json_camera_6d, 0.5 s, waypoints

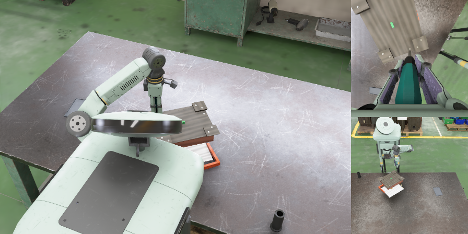R -75 -38 1657, 2 73 69, -7 69 -72, 27. Base. Camera 1448, -1 -73 -69
{"arm": {"position": [-0.075, -0.038, 1.657], "rotation": [0.998, 0.032, -0.062, -0.067, 0.685, -0.725], "gripper": 0.027}, "base": [0.000, 0.000, 0.000]}

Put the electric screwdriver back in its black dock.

{"arm": {"position": [0.073, 0.046, 1.585], "rotation": [0.861, 0.336, -0.381, -0.508, 0.596, -0.622], "gripper": 0.000}, "base": [0.000, 0.000, 0.000]}
